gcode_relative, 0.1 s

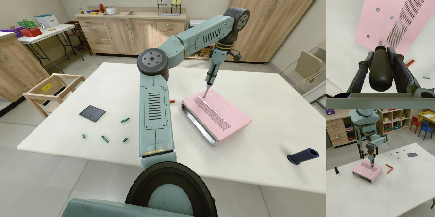R 780 -181 244, -1 1 -100, -87 50 1, 32. Base. Camera 234 10 578, 65 9 -75, 13 -99 0

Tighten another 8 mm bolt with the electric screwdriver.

G91 G1 X0.1 Y-0.1 Z-1.4 A0.0 B0.0 C0.0 S0.0
